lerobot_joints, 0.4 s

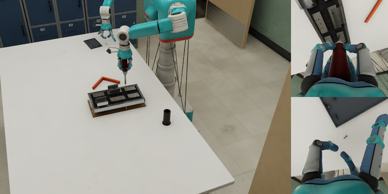R joints 56 57 -71 111 -108 76 34, 407 -235 64, 2 6 -100, -86 -51 -4, 12, tips 0 -13 111, 94 0 111, 0 13 111, -93 0 112. L joints 92 92 -99 102 -74 73 -36, 422 460 228, 0 -3 -100, 50 -87 3, 26, tips 0 21 122, 20 0 122, 0 -19 122, -19 0 122. Torso joints 455. Base. Camera 754 2011 1233, -22 -76 -61, -96 28 1
{"right_j1.pos": 56.5, "right_j2.pos": 57.1, "right_j3.pos": -70.8, "right_j4.pos": 110.6, "right_j5.pos": -108.2, "right_j6.pos": 76.0, "right_j7.pos": 34.3, "right_grip.pos": 10, "right_thumb_x.pos": 0.0, "right_thumb_y.pos": -12.8, "right_thumb_z.pos": 111.2, "right_index_x.pos": 94.0, "right_index_y.pos": 0.0, "right_index_z.pos": 110.6, "right_middle_x.pos": 0.0, "right_middle_y.pos": 12.9, "right_middle_z.pos": 111.1, "right_ring_x.pos": -92.7, "right_ring_y.pos": 0.0, "right_ring_z.pos": 111.6, "left_j1.pos": 91.7, "left_j2.pos": 92.1, "left_j3.pos": -99.1, "left_j4.pos": 102.4, "left_j5.pos": -74.0, "left_j6.pos": 73.3, "left_j7.pos": -35.9, "left_grip.pos": 21, "left_thumb_x.pos": 0.0, "left_thumb_y.pos": 20.8, "left_thumb_z.pos": 122.1, "left_index_x.pos": 20.3, "left_index_y.pos": 0.0, "left_index_z.pos": 122.1, "left_middle_x.pos": 0.0, "left_middle_y.pos": -19.0, "left_middle_z.pos": 121.9, "left_ring_x.pos": -18.8, "left_ring_y.pos": 0.0, "left_ring_z.pos": 121.7, "t1.pos": 454.5, "forward.pos": 0.0, "left.pos": 0.0, "turn_left.pos": 0.0}

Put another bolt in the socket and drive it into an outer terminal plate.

{"right_j1.pos": 56.0, "right_j2.pos": 56.8, "right_j3.pos": -71.3, "right_j4.pos": 108.9, "right_j5.pos": -109.2, "right_j6.pos": 78.0, "right_j7.pos": 40.5, "right_grip.pos": 10, "right_thumb_x.pos": 0.0, "right_thumb_y.pos": -12.7, "right_thumb_z.pos": 110.9, "right_index_x.pos": 96.9, "right_index_y.pos": 0.0, "right_index_z.pos": 107.7, "right_middle_x.pos": 0.0, "right_middle_y.pos": 13.0, "right_middle_z.pos": 111.0, "right_ring_x.pos": -95.9, "right_ring_y.pos": 0.0, "right_ring_z.pos": 108.4, "left_j1.pos": 89.1, "left_j2.pos": 91.6, "left_j3.pos": -100.0, "left_j4.pos": 102.5, "left_j5.pos": -76.6, "left_j6.pos": 70.3, "left_j7.pos": -35.8, "left_grip.pos": 9, "left_thumb_x.pos": 2.0, "left_thumb_y.pos": -8.2, "left_thumb_z.pos": 103.1, "left_index_x.pos": -19.6, "left_index_y.pos": 7.0, "left_index_z.pos": 89.1, "left_middle_x.pos": 10.0, "left_middle_y.pos": 13.0, "left_middle_z.pos": 99.9, "left_ring_x.pos": 10.2, "left_ring_y.pos": 8.0, "left_ring_z.pos": 102.7, "t1.pos": 454.6, "forward.pos": 0.2, "left.pos": 0.0, "turn_left.pos": 0.0}
